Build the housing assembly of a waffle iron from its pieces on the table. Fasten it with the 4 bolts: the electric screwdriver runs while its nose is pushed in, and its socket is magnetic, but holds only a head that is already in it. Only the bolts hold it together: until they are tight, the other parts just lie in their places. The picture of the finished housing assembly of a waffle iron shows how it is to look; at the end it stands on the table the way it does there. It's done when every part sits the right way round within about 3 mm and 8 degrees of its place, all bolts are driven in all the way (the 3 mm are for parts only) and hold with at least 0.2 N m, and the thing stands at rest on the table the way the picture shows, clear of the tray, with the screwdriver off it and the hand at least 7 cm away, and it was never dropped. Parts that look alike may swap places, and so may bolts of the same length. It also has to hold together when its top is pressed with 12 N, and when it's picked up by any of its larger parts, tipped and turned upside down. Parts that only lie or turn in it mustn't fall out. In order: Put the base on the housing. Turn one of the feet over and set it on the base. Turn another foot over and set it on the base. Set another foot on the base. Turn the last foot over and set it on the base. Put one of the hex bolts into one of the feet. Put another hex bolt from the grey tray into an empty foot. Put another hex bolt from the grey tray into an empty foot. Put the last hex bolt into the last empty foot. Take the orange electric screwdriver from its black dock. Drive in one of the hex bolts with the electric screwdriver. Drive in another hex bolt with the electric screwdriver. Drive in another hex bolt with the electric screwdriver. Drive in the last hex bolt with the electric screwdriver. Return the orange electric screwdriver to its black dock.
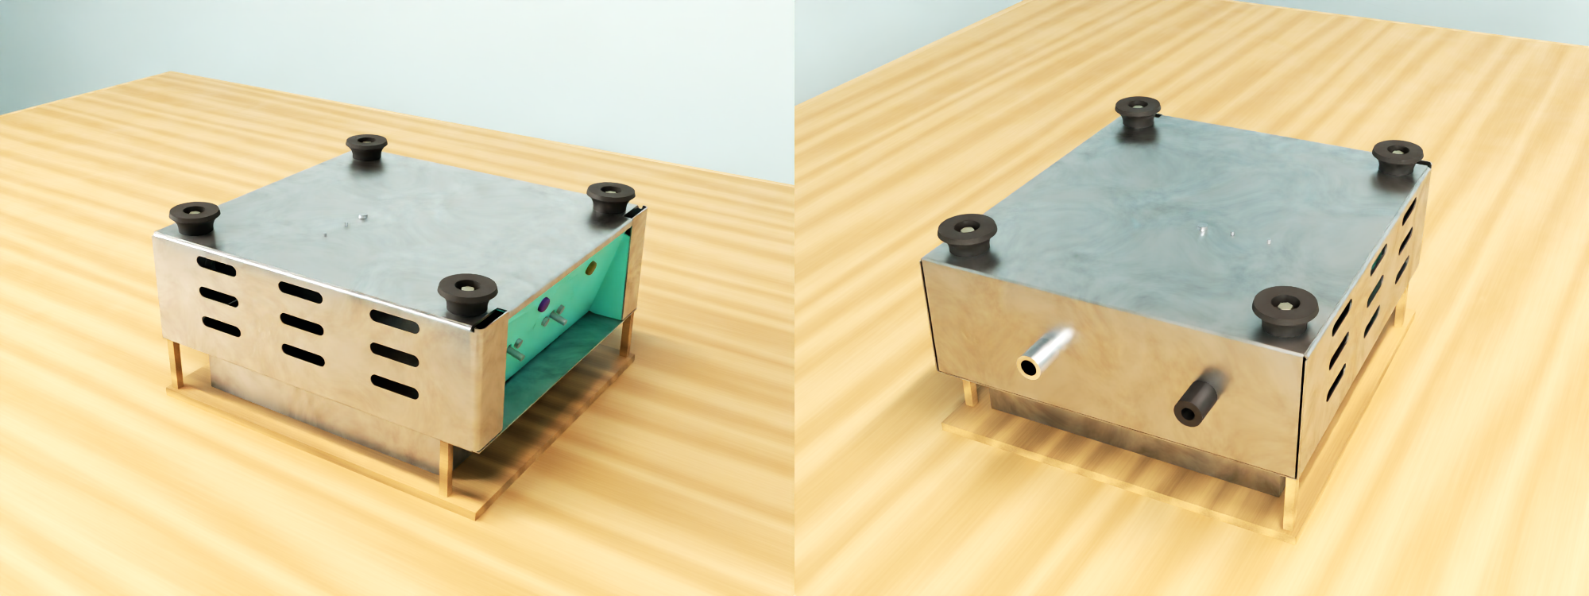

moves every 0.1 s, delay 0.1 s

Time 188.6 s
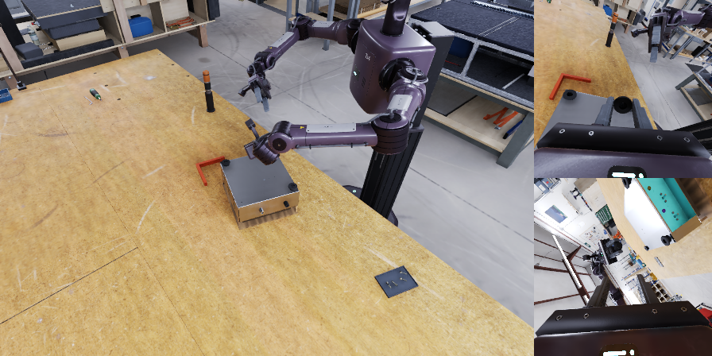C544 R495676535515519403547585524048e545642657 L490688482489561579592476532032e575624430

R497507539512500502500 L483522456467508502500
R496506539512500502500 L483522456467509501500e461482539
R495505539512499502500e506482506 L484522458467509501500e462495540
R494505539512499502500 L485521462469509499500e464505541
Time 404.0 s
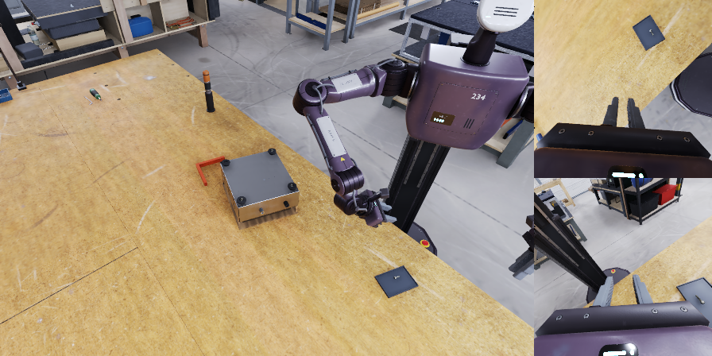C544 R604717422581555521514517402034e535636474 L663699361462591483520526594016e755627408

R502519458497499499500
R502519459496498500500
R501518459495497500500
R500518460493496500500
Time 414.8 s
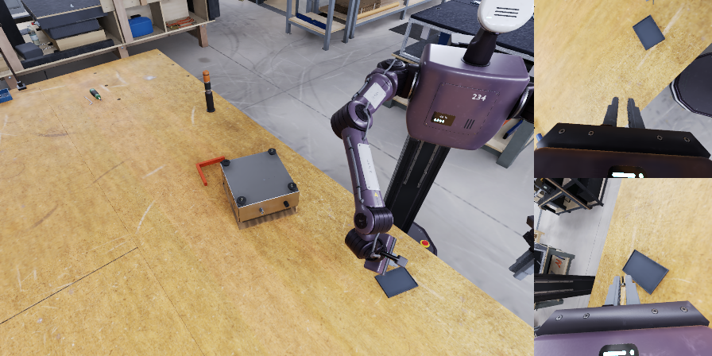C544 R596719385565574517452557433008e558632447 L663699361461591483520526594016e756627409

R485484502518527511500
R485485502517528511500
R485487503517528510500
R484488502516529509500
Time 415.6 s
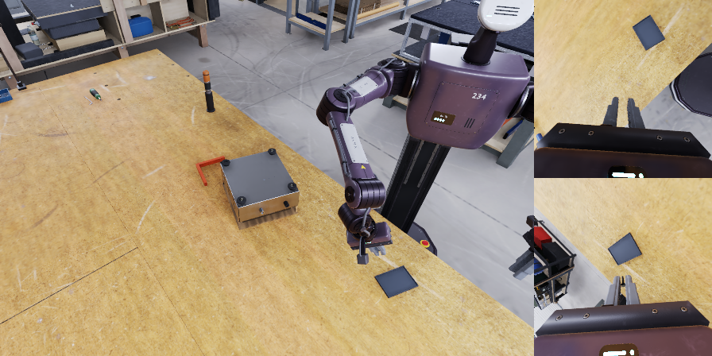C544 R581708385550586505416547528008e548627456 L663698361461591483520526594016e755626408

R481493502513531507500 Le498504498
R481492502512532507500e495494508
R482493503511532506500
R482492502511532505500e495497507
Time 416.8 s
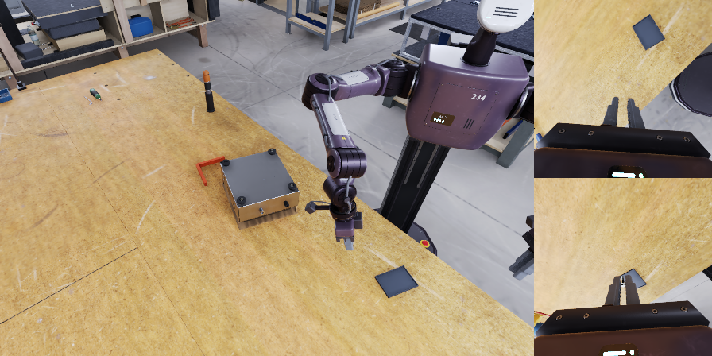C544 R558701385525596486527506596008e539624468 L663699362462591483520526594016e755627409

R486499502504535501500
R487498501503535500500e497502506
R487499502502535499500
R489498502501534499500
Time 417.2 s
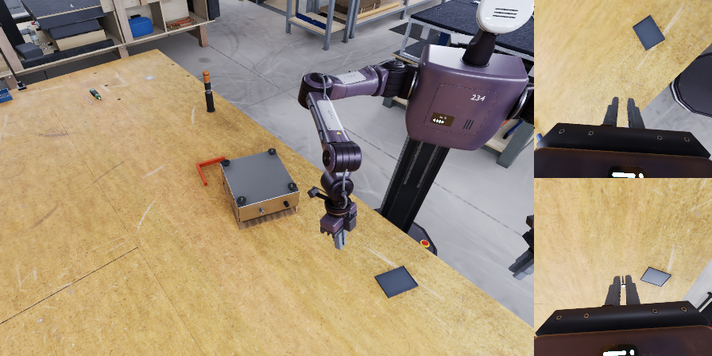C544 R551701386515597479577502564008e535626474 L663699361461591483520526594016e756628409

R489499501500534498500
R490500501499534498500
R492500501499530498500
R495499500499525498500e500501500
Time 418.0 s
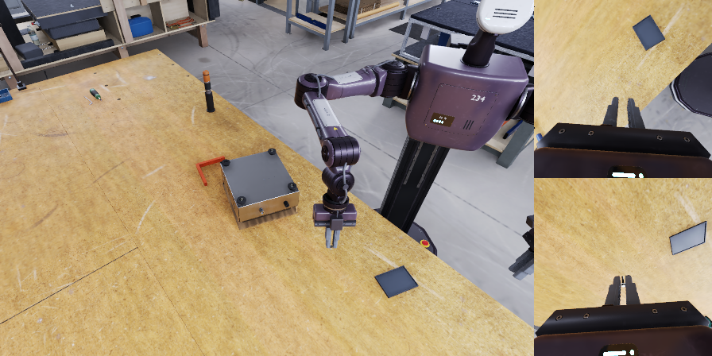C544 R545701386501596472600498498008e533629478 L663699361462591483520526594016e755628409

R501499501
hold
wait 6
B500500497
B500500487
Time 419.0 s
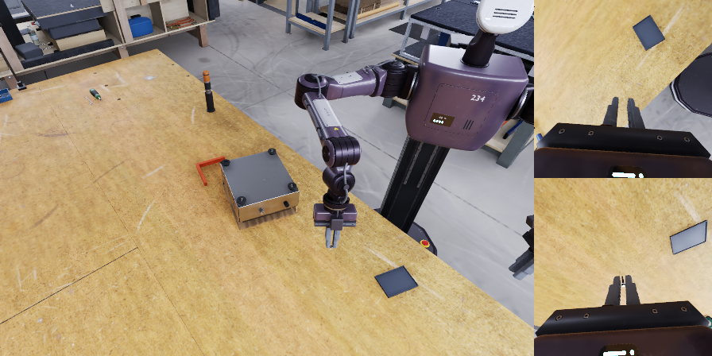C544 R545701386501596472600498498008e533629478 L663699361462591483520526594016e755628408

B500500472
B500500458
R498500502499500499500 B500500447
B500501439
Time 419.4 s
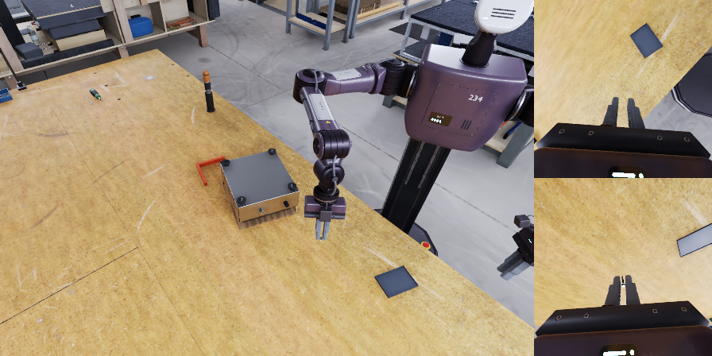C544 R534701398498596472599499488008e531629494 L649699362460591487529526592016e743628398

B500501433
B500500430
B500500429
R501499501 B500500433
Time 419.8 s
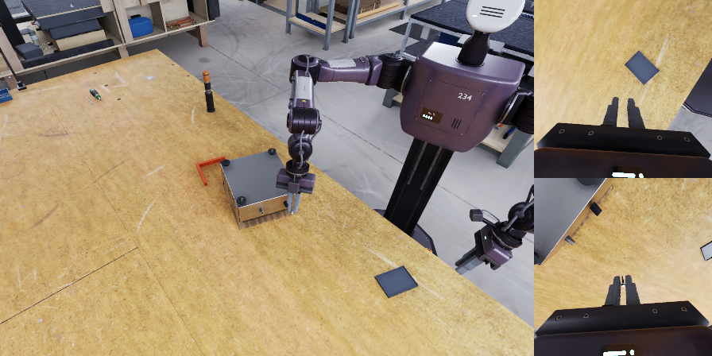C544 R515701427493596472594498467008e533629522 L620699368458591495548526584016e719628382

B500500439
B500500448
B500501459
B500501473
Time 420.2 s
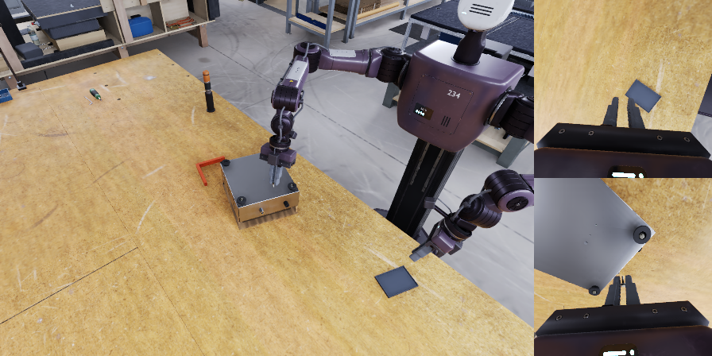C544 R504701452488596474588498452008e536629540 L598699376458591502561526575016e702628376

B500500487
hold
hold
hold
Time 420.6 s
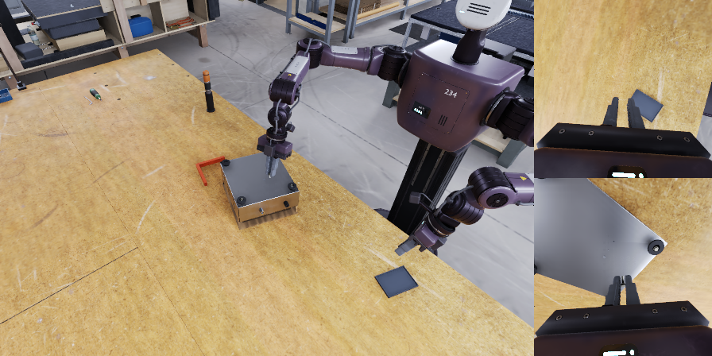C544 R502701460487596475585498448008e539629546 L592699380458591504565526572016e695628374

hold
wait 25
R500498501
R497495504
R492491507
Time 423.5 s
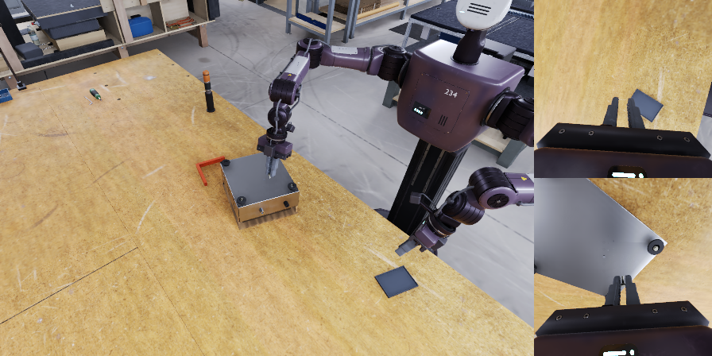C544 R502701460487596475585498448008e539629546 L592699380458591504565526572016e696628374

R485488512e501492500
R478486516e501487500
R470486520
R465489524
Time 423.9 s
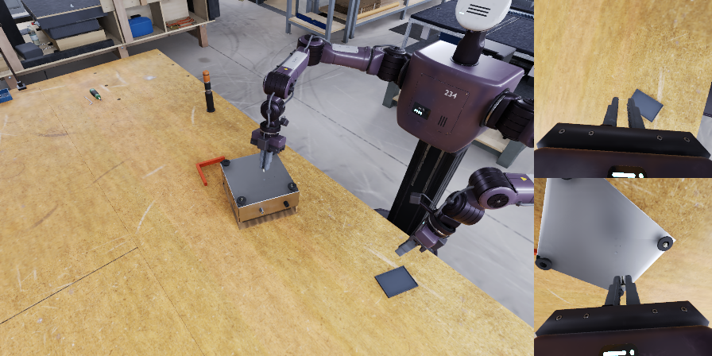C544 R494695466487596475585498448008e539625547 L592698380458591504565526572016e696627374

R464493527
R464495527
R465499527
R466503526
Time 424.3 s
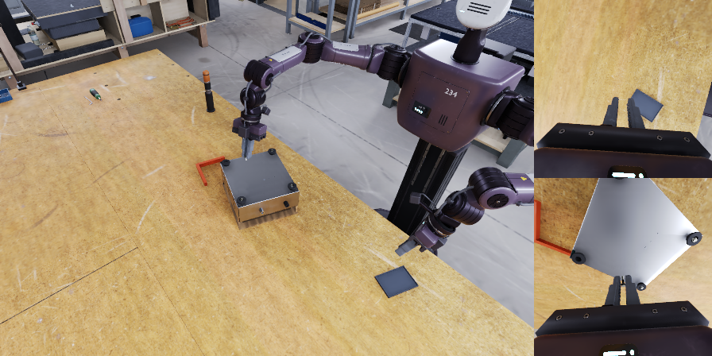C544 R477693477487596475585497448008e539624546 L592699380458591504565526572016e696627374

R467509524
R471514521
R477517517
R484518513
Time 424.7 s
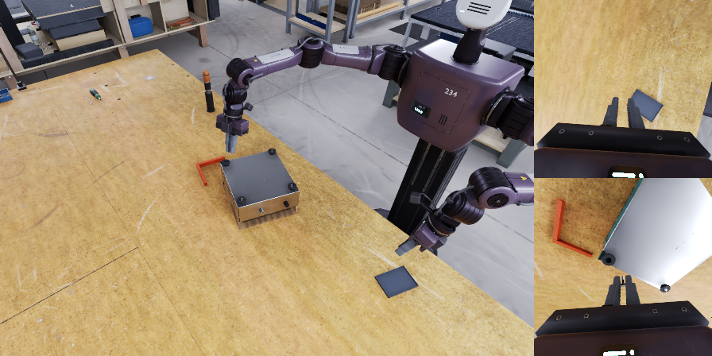C544 R463698487488596475585497448008e538627536 L592699380458591504565526572016e696627374

R492516508
R498513504500500501500e500506491
R501509502
R503504501
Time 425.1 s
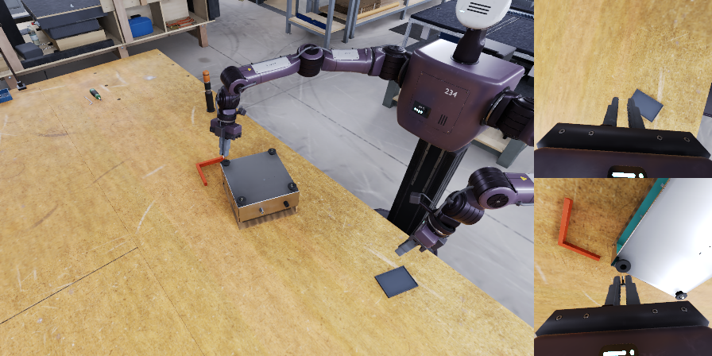C544 R458705490487596475585498448008e538629533 L592699380458591504565526572016e696627374

R503502501
hold
hold
hold
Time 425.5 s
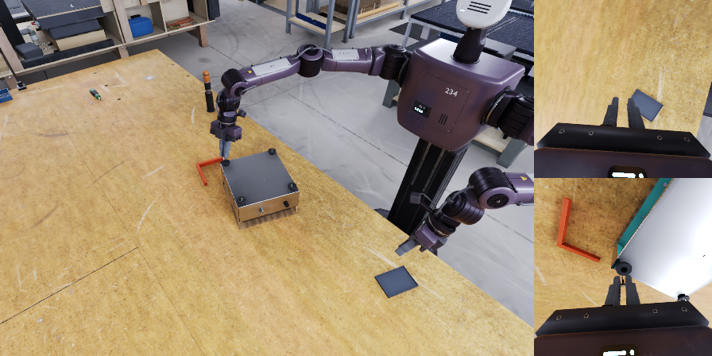C544 R458706490487596475585498448008e538630533 L592699380458591504565526572016e696627374

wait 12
R504500501
R506503502500500499500
R506507503499500498500
R505509502
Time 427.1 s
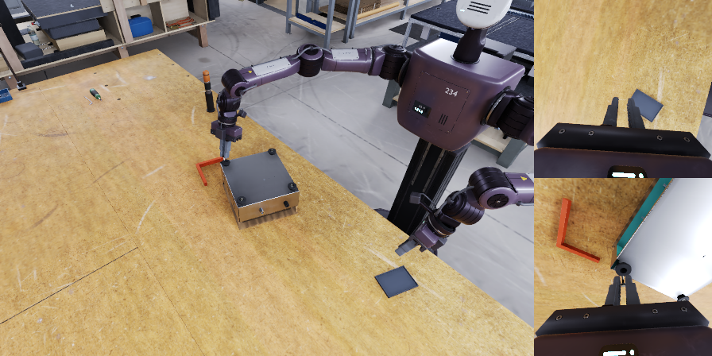C544 R459707490487596475585497448008e538630534 L592699380458591504565526572016e696627374

R504508501499500499500
R503506500
R503504500
R503502500
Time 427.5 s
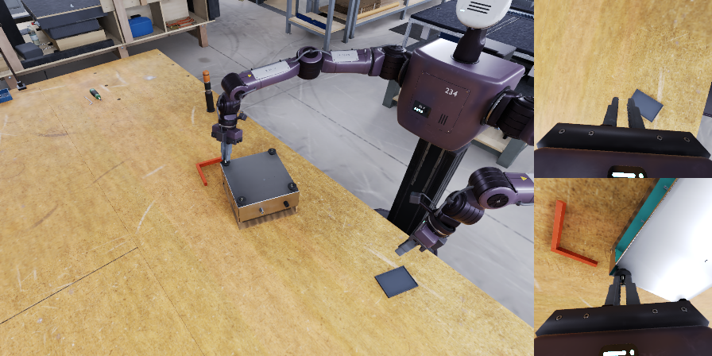C544 R460711490489596473585495448008e538632533 L592699380458591504565526572016e696627374

R503501500
hold
hold
hold
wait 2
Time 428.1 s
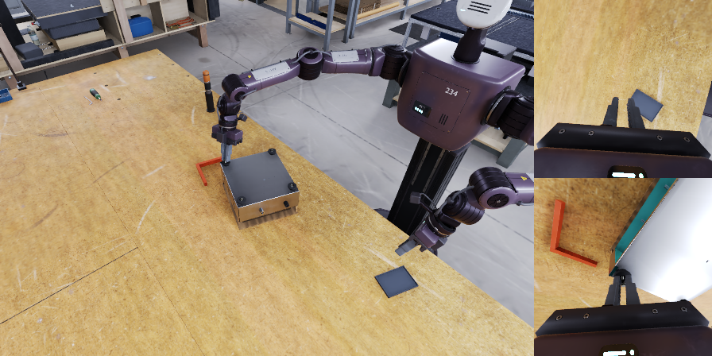C544 R460711490489596473585495448008e538633533 L592699380458591504565526572016e695627374

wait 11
R502500500
R502499500
R502498500
R502497500
R503497502501500501500
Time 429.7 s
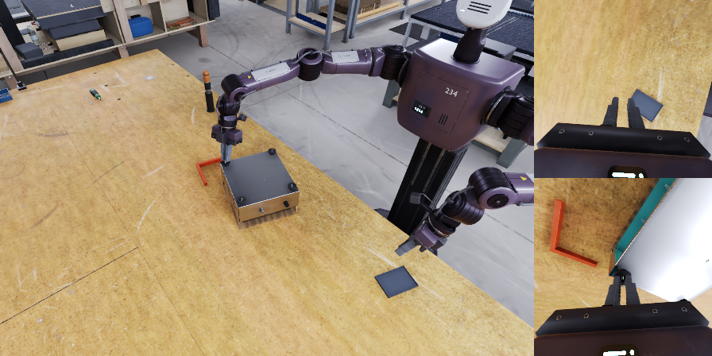C544 R459711490489596473585495448008e538632531 L592699380458591504565526572016e696627374

R504498502501500502500
R505500502
R504502502
R503503501
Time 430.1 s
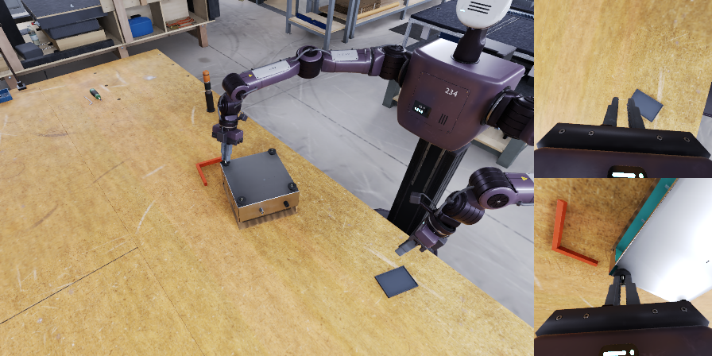C544 R460711491488596474585497448008e538632536 L592699380458591504565526572016e696627374

hold
R503501500
hold
hold
hold
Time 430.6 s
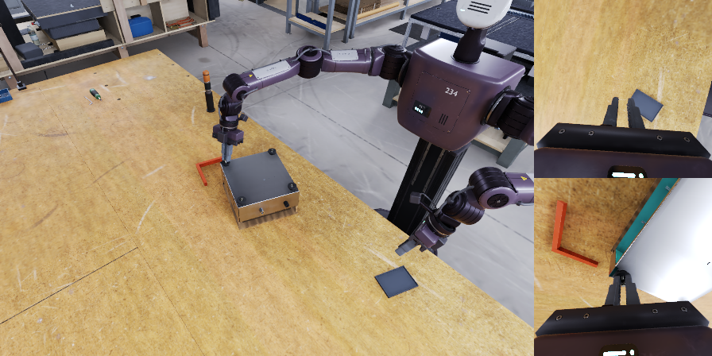C544 R460711491488596474585497448008e538632536 L592699380458591504565526572016e695627374

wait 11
R502500500
R502499500
R502498500
R502497501
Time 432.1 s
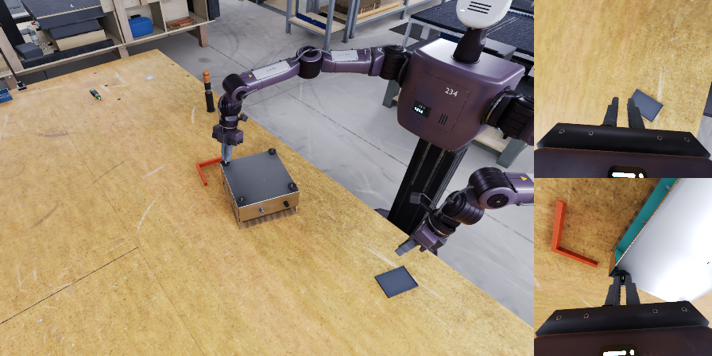C544 R460711490488596474585497448008e538632535 L592699380458591504565526572016e695627374

hold
hold
R503501501
R502502500
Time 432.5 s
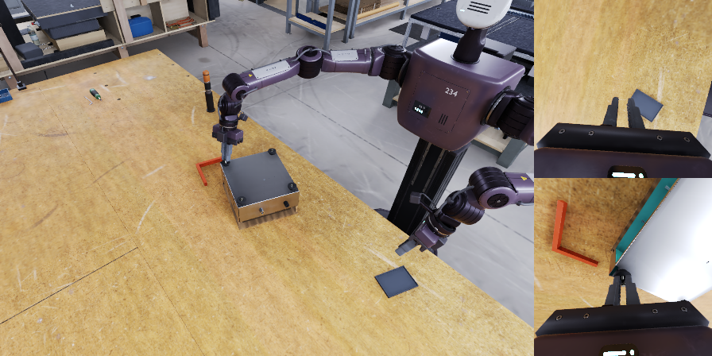C544 R460711491488596474585497448008e538632535 L592699380458591504565526572016e696627374

R502502500
R503501501
R503500501
hold
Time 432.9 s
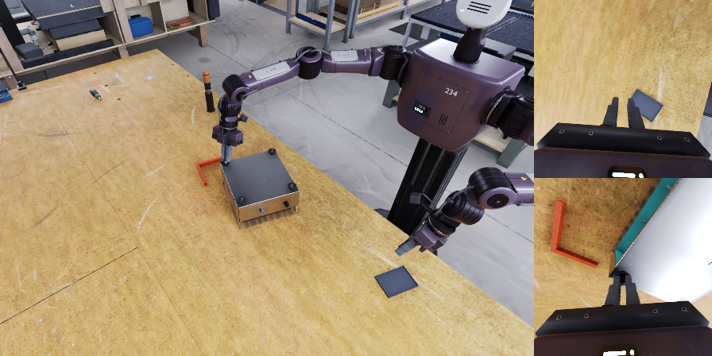C544 R460712491488596474585497448008e538633535 L592699380458591504565526572016e696627374

hold
hold
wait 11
R502498501500500500515
R502498501500500500507
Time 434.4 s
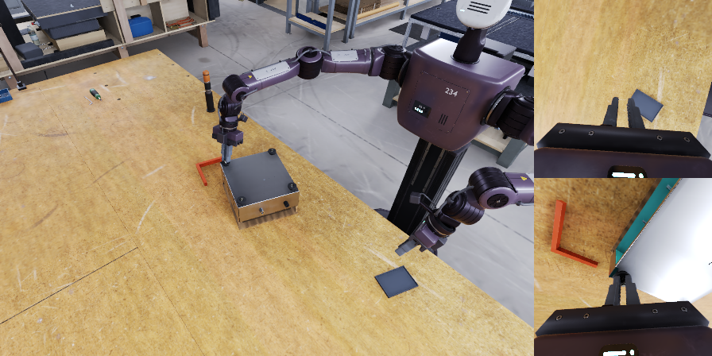C544 R460712491488596474585497448008e538633535 L592699380458591504565526572016e696627374

hold
hold
hold
hold
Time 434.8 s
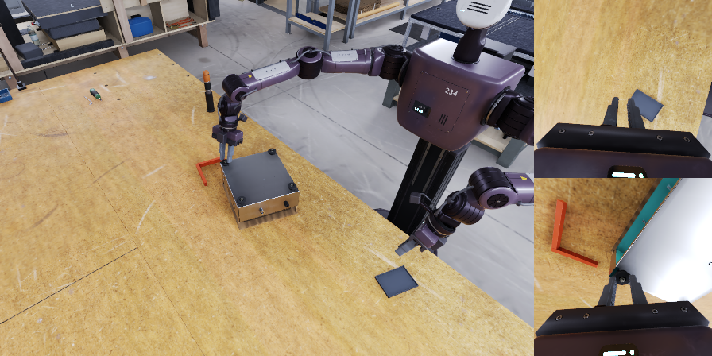C544 R459712491488596474585497448015e538633534 L592699380458591504565526572016e696627374

hold
hold
hold
hold
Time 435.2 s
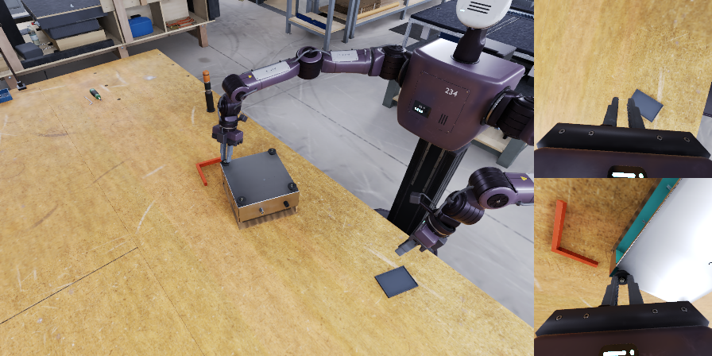C544 R459712491488596474585497448015e538633534 L592699380458591504565526572016e696627374

hold
hold
hold
hold
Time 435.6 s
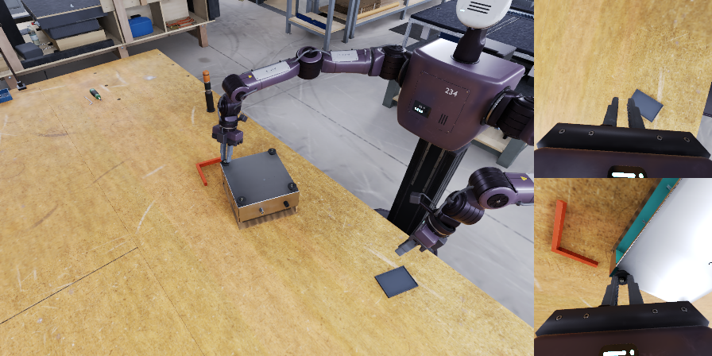C544 R459712491488596474585497448015e538633534 L592699380458591504565526572016e696627374

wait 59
R503496500
R503492500
R503488503501498501500
R505486507502495501540
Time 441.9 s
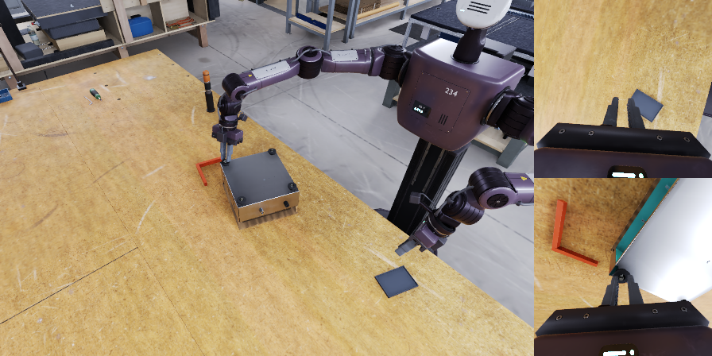C544 R460710491488596474586497448015e538631535 L592699380458591504565526572016e696627374

R508486515503491501540
R512490524505487501540
R516495533506484502540
R519500541507482502540
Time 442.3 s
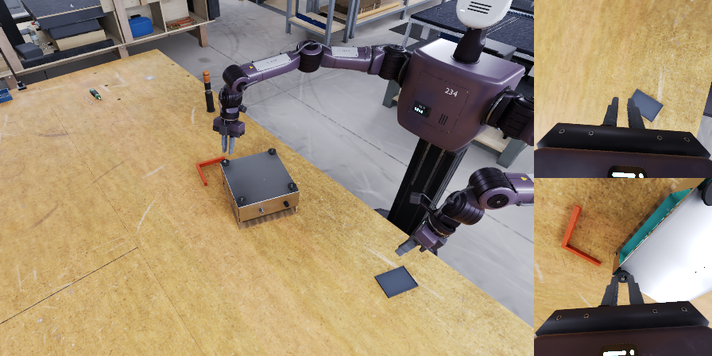C544 R463705498490597479593501463031e539627545 L592699380458591505565526572016e696627374

R520504545506481501528
R519505545506482500500e508496529
R518508545506484500500
R519510544505485500500
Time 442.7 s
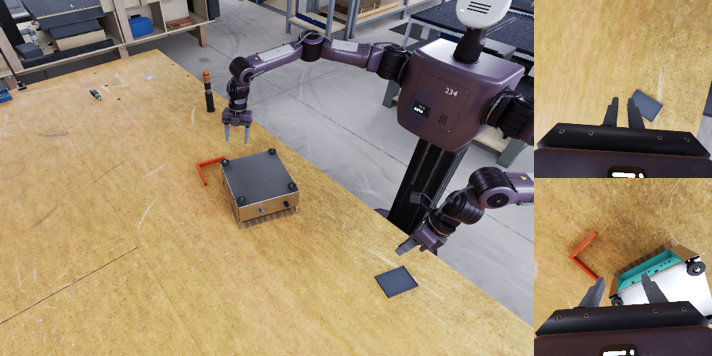C544 R470707516493599485599505487066e542626558 L592699380458591504565526572016e696628374

R519512543504485500500
R518515543504485500500
R518518542505485499500
R518522540505485499500
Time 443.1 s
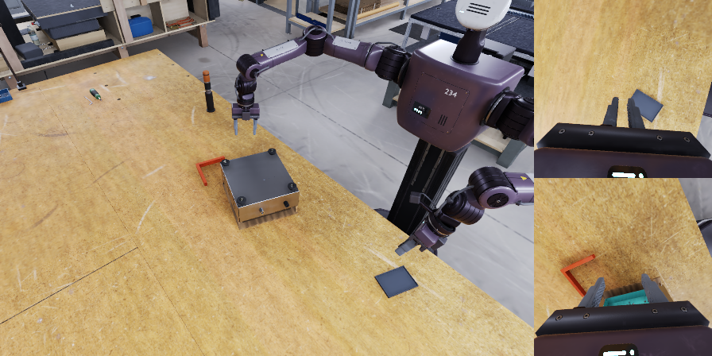C544 R478714538496600491599505515066e548629574 L592698380458591504565526572016e695628374

R516528536505485499500
R514531532504485499500
R511531526504486499500
R509527520503488499500
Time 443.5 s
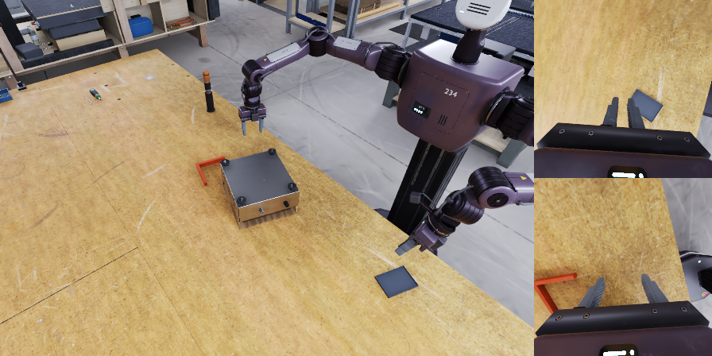C544 R485727554500600497593501538066e551632578 L592699380458591504565526572016e695628374

R506519512502492500500
R504512506501495500500
R502505502501498500500
hold
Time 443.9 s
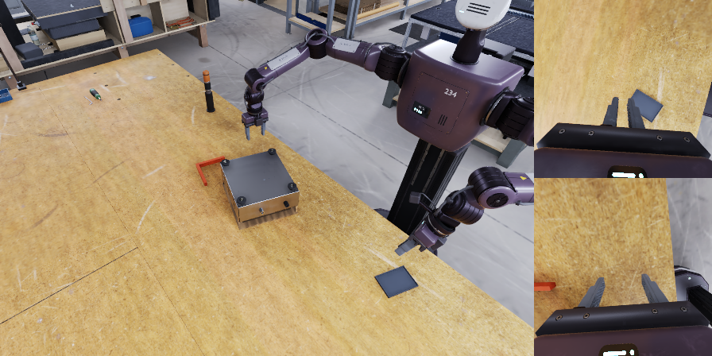C544 R487735558501600500588499548066e551634578 L592699380458591504565526572016e695628374

hold
R502498500
hold
hold
